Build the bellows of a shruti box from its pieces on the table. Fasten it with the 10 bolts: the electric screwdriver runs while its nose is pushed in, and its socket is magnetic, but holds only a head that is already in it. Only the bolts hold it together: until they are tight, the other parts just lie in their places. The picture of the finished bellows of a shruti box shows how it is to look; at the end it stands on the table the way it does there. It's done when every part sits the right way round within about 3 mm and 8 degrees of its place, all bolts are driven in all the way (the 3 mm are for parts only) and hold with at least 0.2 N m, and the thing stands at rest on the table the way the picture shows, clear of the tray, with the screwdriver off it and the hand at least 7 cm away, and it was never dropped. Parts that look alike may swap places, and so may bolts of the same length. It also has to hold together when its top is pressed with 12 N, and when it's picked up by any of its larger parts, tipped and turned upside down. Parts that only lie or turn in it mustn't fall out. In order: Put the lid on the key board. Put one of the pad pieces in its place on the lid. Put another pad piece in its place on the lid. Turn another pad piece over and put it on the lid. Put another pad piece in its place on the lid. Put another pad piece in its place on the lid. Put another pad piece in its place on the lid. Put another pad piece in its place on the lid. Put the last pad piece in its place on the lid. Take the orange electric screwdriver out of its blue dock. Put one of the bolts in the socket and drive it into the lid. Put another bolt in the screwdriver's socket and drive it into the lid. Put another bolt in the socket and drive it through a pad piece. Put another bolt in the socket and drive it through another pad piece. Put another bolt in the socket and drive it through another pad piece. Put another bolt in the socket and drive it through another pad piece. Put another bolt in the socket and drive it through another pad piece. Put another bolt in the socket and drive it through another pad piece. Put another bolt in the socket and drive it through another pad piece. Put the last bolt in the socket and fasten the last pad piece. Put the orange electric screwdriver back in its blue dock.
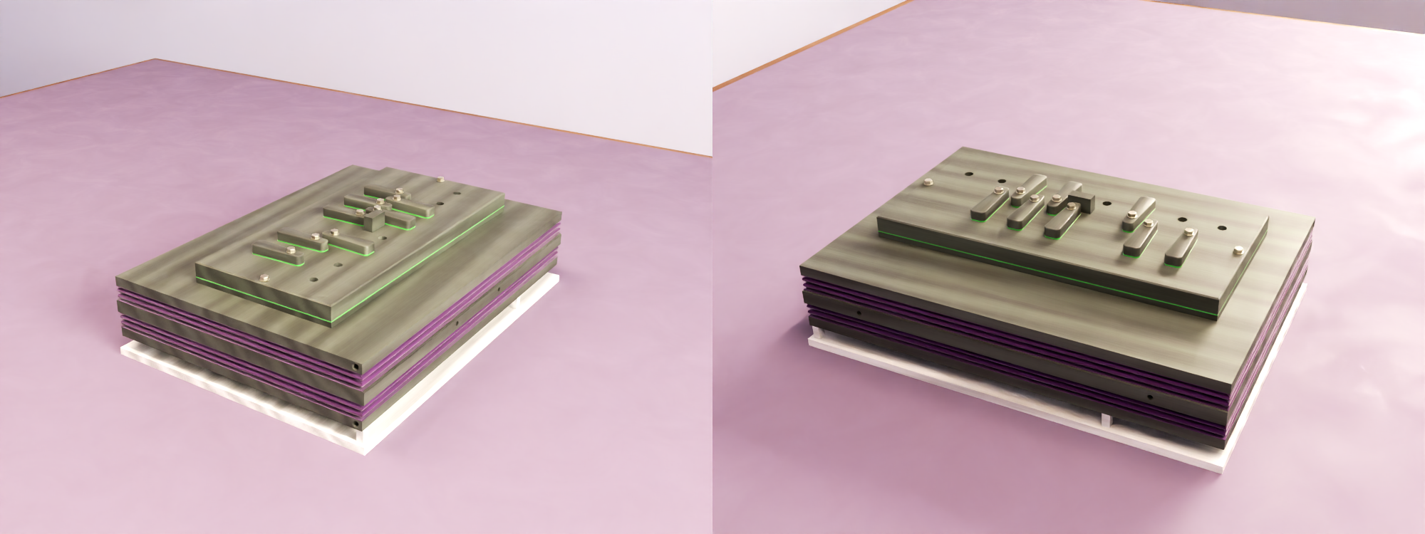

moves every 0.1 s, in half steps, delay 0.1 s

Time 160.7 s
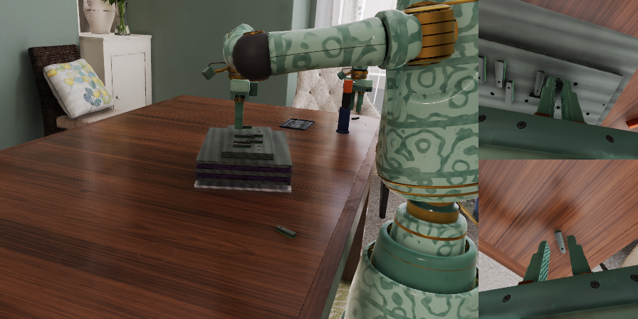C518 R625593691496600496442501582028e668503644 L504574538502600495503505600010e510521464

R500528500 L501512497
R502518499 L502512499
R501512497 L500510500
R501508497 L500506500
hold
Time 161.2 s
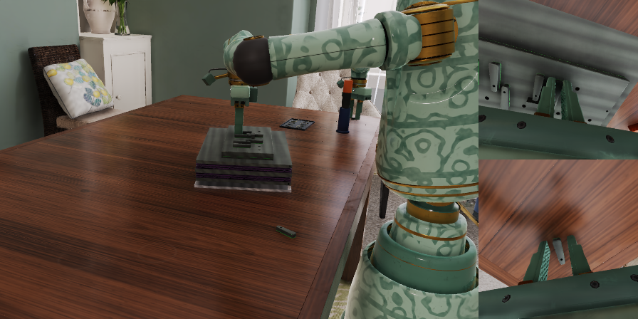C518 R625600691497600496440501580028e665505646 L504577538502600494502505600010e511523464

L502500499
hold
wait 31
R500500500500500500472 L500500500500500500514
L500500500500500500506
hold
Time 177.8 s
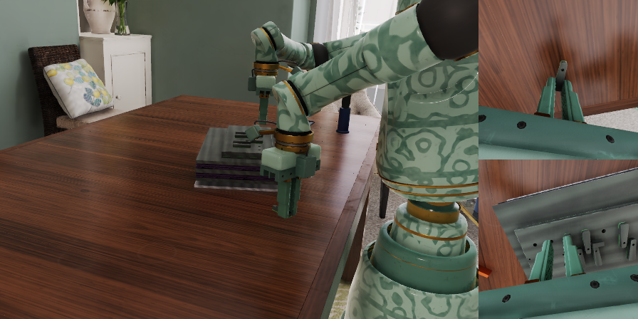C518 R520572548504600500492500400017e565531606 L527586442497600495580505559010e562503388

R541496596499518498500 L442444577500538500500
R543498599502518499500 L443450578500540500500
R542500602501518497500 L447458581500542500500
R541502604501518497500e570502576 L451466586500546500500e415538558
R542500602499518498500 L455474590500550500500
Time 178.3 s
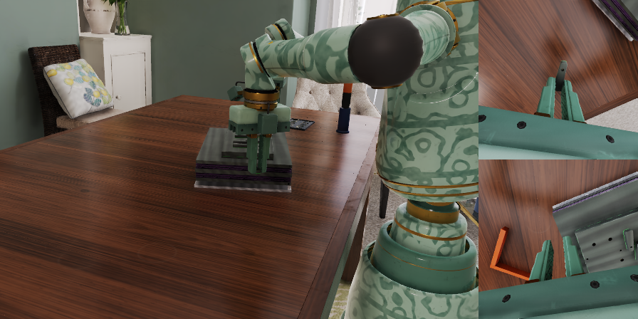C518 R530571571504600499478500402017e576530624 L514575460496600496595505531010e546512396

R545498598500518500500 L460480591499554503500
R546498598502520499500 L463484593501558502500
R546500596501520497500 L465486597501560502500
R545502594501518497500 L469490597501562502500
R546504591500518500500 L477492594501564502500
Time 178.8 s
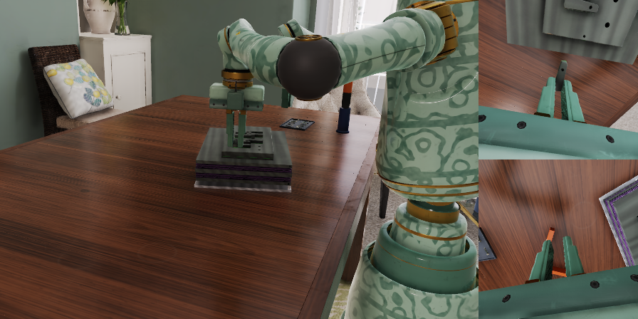C518 R542571599504600498460500408017e601528643 L502569485495600498597505476010e523521421

R543502586500516500500e580498532 L478496598501564502500
R537496578502514499500 L479500604501564502500
R528496562502512499500 L482502605501566502500
R522496545500510500500 L486500601501566502500
R516498530500506500500 L494496597501564502500
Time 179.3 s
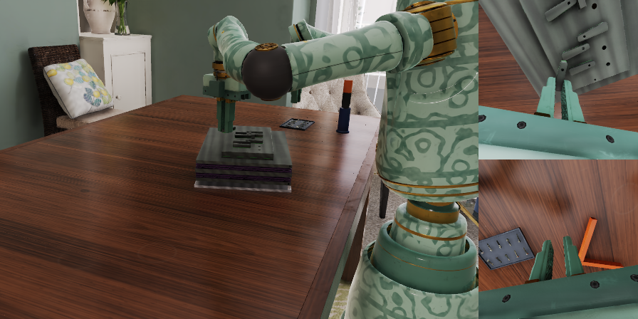C518 R551571618504600498449500414017e616527649 L497569508495600501571505430010e514525441

R510500522500504500500 L502494596503564501500
R505500515 L514494588503566501500
R505498511 L528494577501564502500
L537494562501556502500
L538498551500548500500
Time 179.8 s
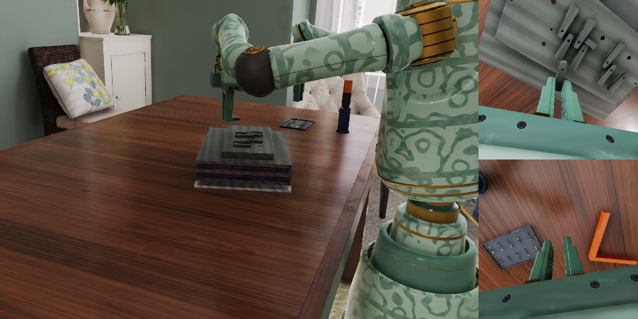C518 R554571624504600498446500416017e621526650 L498567534497600504514505401010e512528467

L530508537502536499500e509520535
L520518526502522499500
L512520512500510500500
L504518505
L501514502
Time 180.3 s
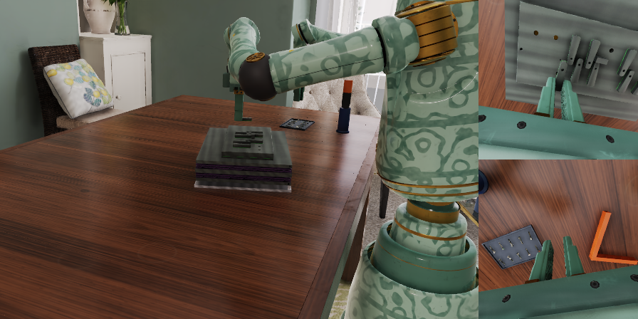C518 R554571624504600498446500416017e621526650 L504570541498600505491505401010e514532473

L501510502
hold
L502502499
hold
hold
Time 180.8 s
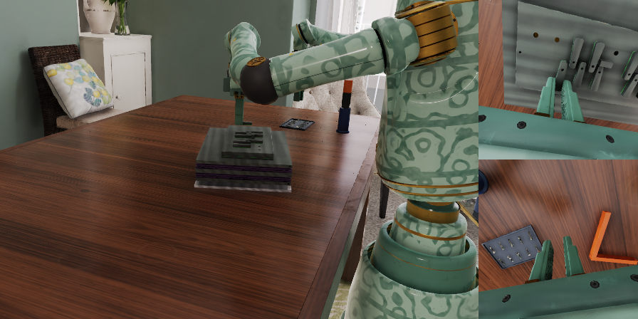C518 R554571624504600498446500416017e621526650 L504572541498600505491505401010e515533473

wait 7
L502502499
L503508501500498500500
L503514501
L503514501
L502512499
L502512499
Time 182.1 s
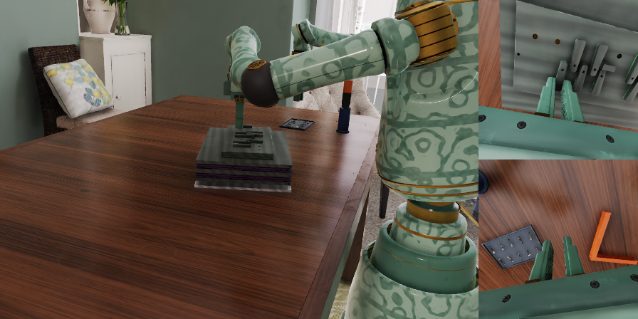C518 R554571624504600498446500416017e621526650 L504575542498600505492505400010e515535473

L502512499
L500508500
L499504498
hold
hold
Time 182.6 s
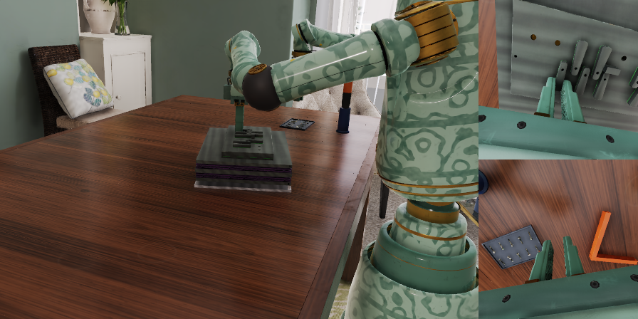C518 R554571624504600498446500416017e621526650 L504577542498600505492505400010e516537473

hold
hold
hold
hold
R500498500
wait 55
L502500499500500500514
L502500499500500500506
hold
hold
hold
hold
L500498500
L499482498
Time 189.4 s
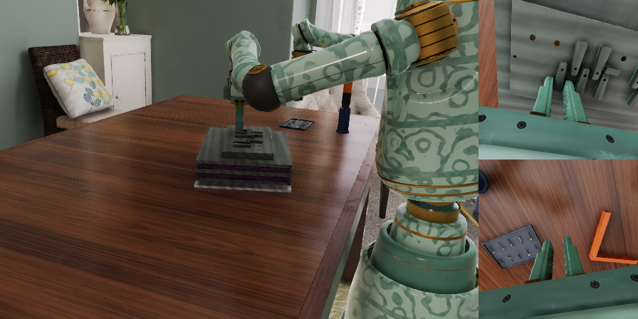C518 R554571624504600498446500416017e621526650 L504578541498600505492505400016e516537473

L499460498500498500540
L512450501500482500540
L532450507500462500538
L547458512500446500500e490458507
L553466511500436500500
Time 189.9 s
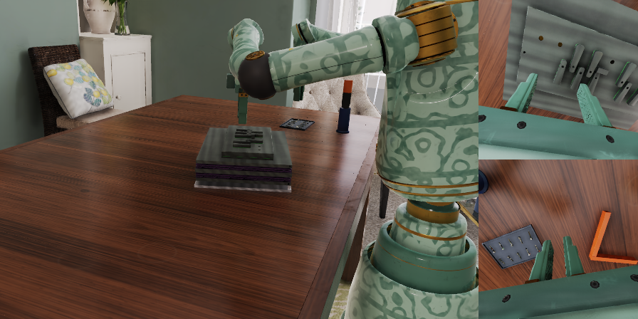C518 R554571624504600498446500416017e621526650 L508568542497600505510505401060e513527474

L556474512500432500500
L552476514499432498500
L553476515499432498500
L554476513500430500500
L558476511500430500500e500456520
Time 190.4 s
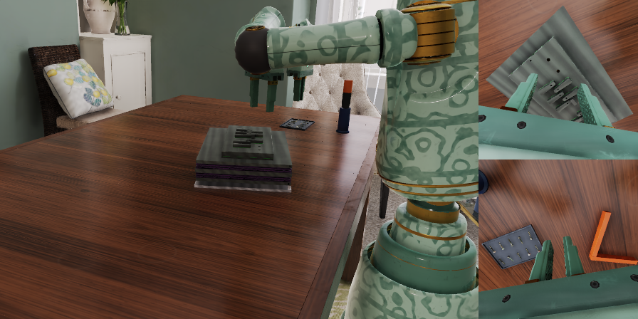C518 R554571624504600498446500416017e621526650 L522562546494600502561505421060e511517477

L560474512501432497500
L560472512501432497500
L558472511500432500500
L557474514500430500500
R502498499500502500493 L555478515499432498500
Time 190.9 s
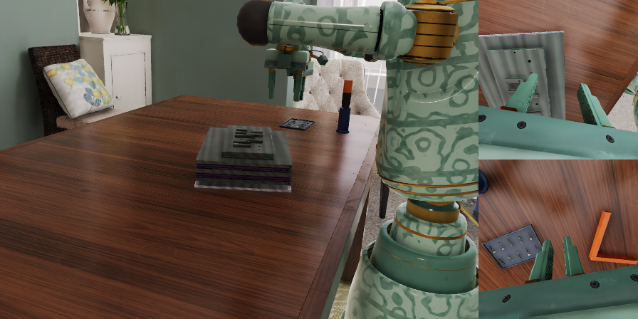C518 R554571624504600498446500416017e621525650 L538555550494600499596506472060e512503483

R495498485500500500500 L555478515501432497500e516452530
R489498466 L553474511502432499500
R479494439500496500500 L552474509500432500500
R473492420500496500500 L553474511500432500500
R464492406500496500500 L556476512500430500500
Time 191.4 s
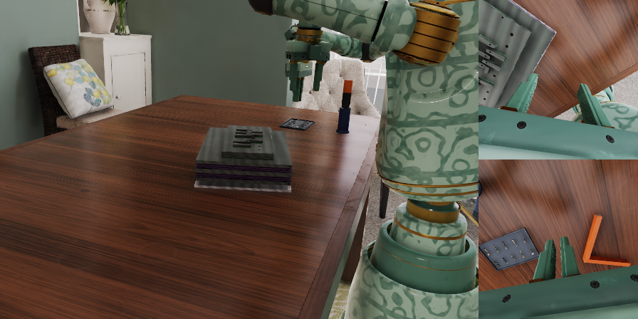C518 R551570615504600498448500415010e612526648 L554548555495600495592506539060e519485492

R460492397500496500500 L556476512501430497500e533450529
R459492396500494500500e406504457 L553478511501436497500
R459492396 L548478509502442499500
R464496400500496500500 L538484507500454500500
R468492409500496500500 L528484505500466500500
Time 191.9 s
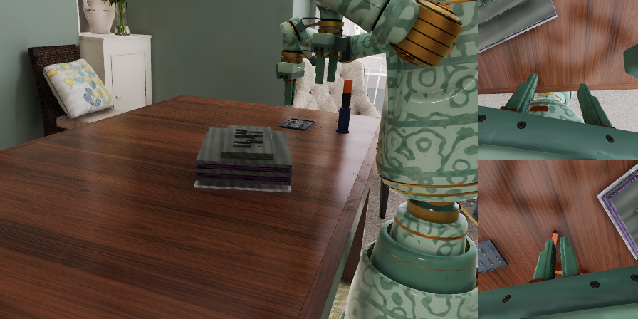C518 R540569589505600498451501413010e588526636 L566543559499600494555506583060e528472498

R477496425498496501500 L521490502500478500500
R480498446 L512494501502486499500
R484500465498498501500 L507498501501492497500
R487498477 L504498500500494500500
R491496484 L504498500500496500500
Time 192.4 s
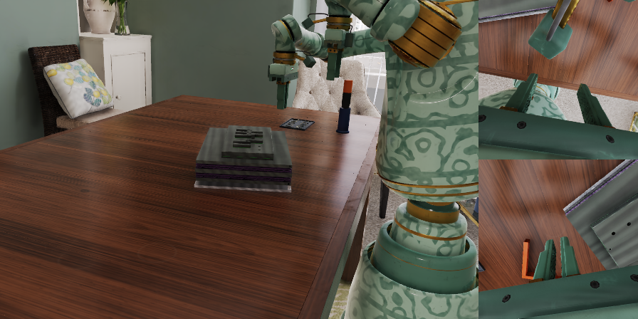C518 R534569573505600498453501412010e578525628 L570541560500600494541505591060e530469500

R494496487e491506489
R497496493
hold
R500498500
hold
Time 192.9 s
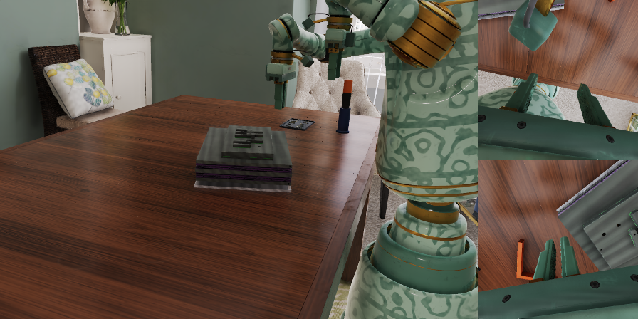C518 R533568571505600498453500412010e576526626 L570541560500600494539505592060e530469500

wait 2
B500497500
B500491500
B500482500
B500473500
B500465501
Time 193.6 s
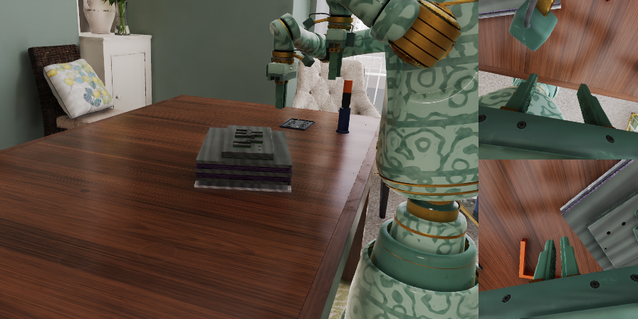C518 R534568574505600498453501412010e578526630 L571541563500600494539505592060e532469503

B500459501
B500453500
B500447500
B500443501
B500441501
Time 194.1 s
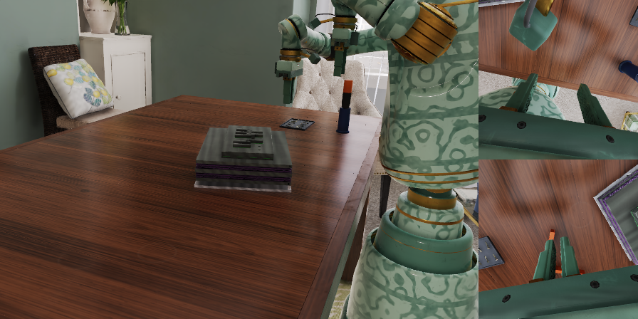C518 R544568598505600498453500412010e588526656 L581541587500600494539505592060e542469529

B500439501
B500440501
B500441500
B500444500
B500448501
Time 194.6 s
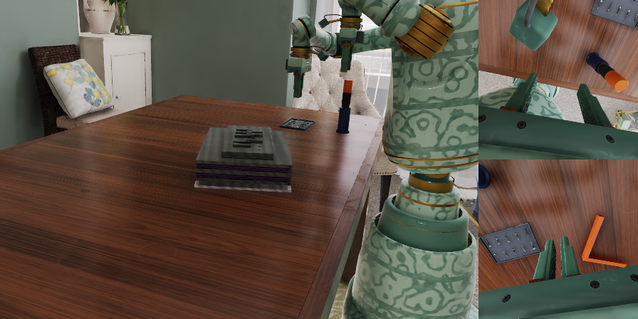C518 R554568624505600498454500411010e597526679 L591541613500600494539505592060e552469553

B500454501
B500460500
B500467500
B500475500
B500484500
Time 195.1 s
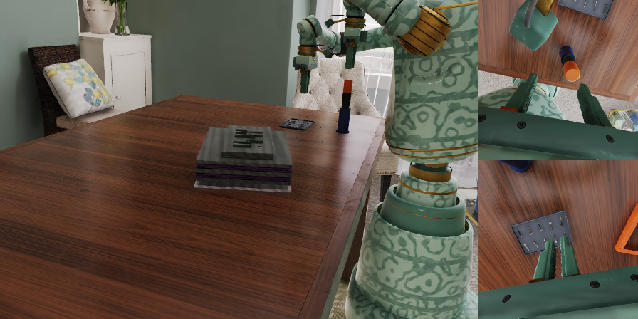C518 R562568646505600498454500411010e605526701 L600541635500600494539506592060e560469574

B500493500
hold
hold
hold
hold
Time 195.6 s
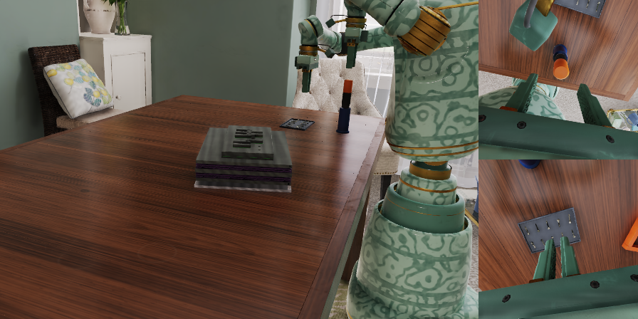C518 R564568649505600498454500411010e607526705 L601541638500600494539505592060e562469578

hold
hold
hold
hold
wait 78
R502512499 L501514502
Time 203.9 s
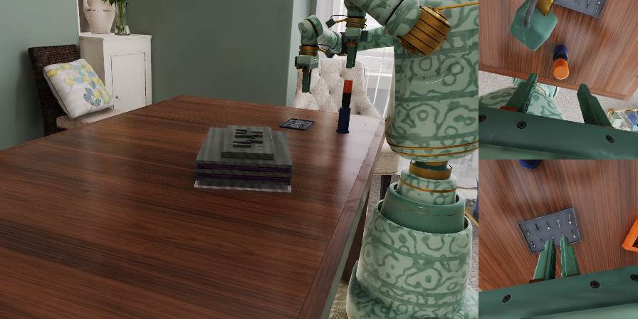C518 R564568649505600498454500411010e607526704 L601541638500600494539505592060e561469578

R501532497500502500500 L502534505
R502554499500506500500 L505552506
R503566501500506500500 L504562505
R503562501500506500500 L504564500
R502550499 L503562497
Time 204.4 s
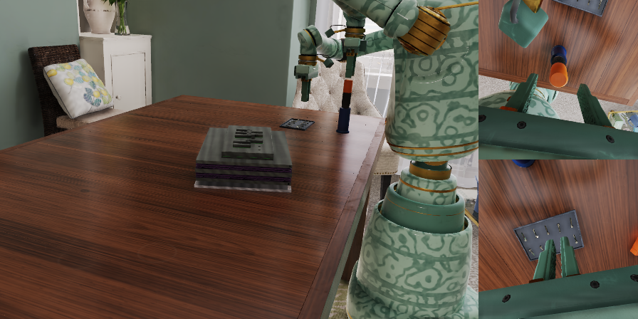C518 R564578649505600498451501413010e609533703 L601551639500600494539506592060e561474581

R499534498501504502500 L501560497
R499524498 L501560502
R499514498 L501554502
R502510499 L499544498e493536508
Re505512498 L498532496
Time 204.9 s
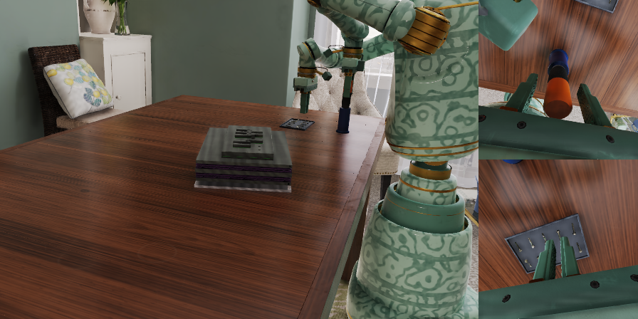C518 R564587649505600498449501414010e611540702 L602567639500600494539506592060e559484586

L501524497
L500518500
L499508503
L502504499
L502502499
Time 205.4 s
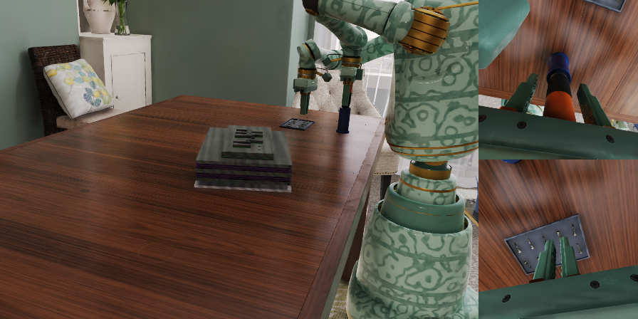C518 R564588649504600498449500414010e612541702 L601573639500600494539505592060e558489587

R500500500
hold
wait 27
R496508502 L502502499500500500460
R491522504 L502502499500500500460
R488534508 L502502499500500500460
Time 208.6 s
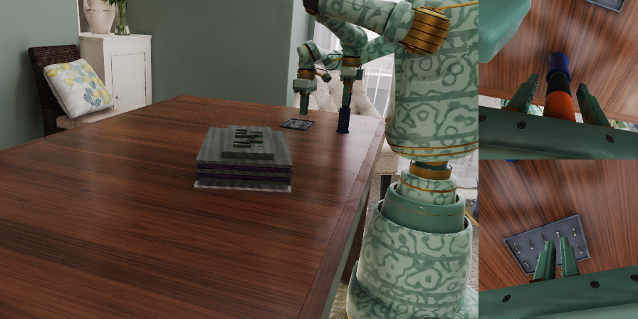C518 R563589649504600498449501414010e612542701 L601573639500600494539505592042e558489587

R488540508 L502502499500500500470
R491536504
R495526502
R498518501
R500514500
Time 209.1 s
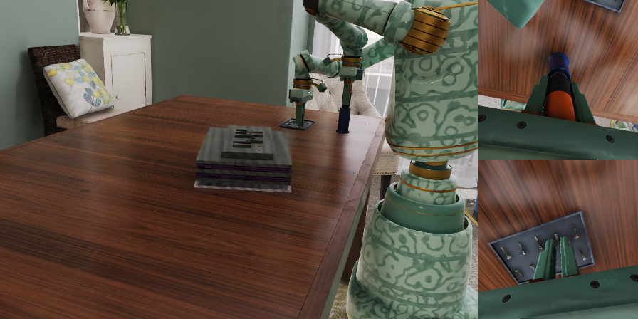C518 R561598651505600498449501414010e614548699 L601573639500600494539505592030e558489587

R500512500
R500510500
hold
hold
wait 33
R500502500500500500491
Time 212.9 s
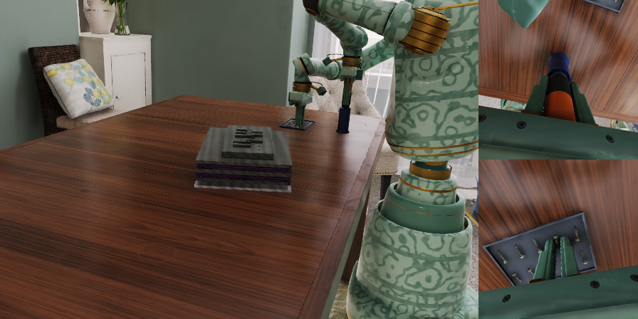C518 R561600651504600498449500414009e614549698 L601573639500600494539505592030e558489587

hold
R502500499
R500486500 L502486499
R497464499498502501500 L504464500
R476442500495506502500 L503438501
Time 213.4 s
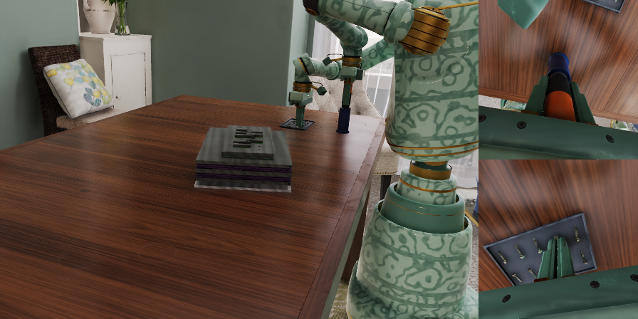C518 R560598651504600498449500414002e614547699 L601571639500600494539505592030e559486586

R449432499491510504500 L503424501
R422436502486516504500 L503418501
R408446505483520506500 L504418498
R400452506480520509500e467484467 L492418493
R398454507480522509500 L476420487
